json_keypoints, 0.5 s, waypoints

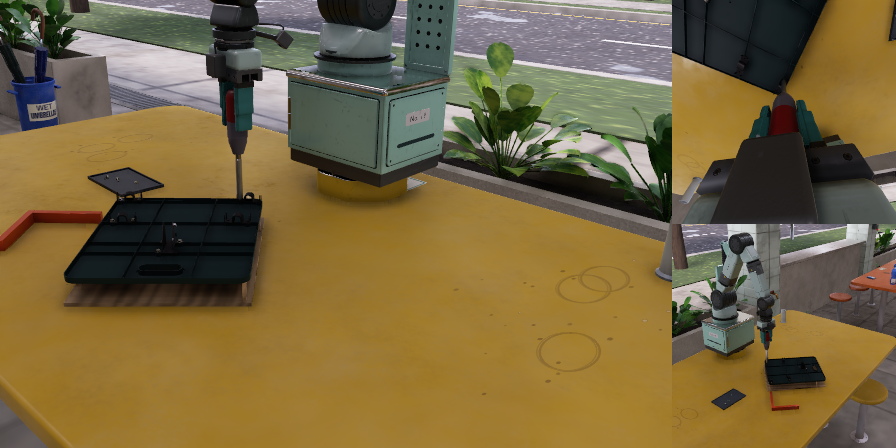R 314 -21 192, 0 0 -100, -18 -98 0, 35. Camera 1030 854 479, -69 -61 -39, -67 74 2
{"arm": {"points": [313.6, -20.7, 312.4, 319.1, 6.6, 192.4, 309.1, -47.9, 192.3]}}

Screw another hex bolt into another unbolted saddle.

{"arm": {"points": [313.2, -21.8, 314.4, 318.3, 1.6, 194.6, 310.0, -43.0, 194.2]}}
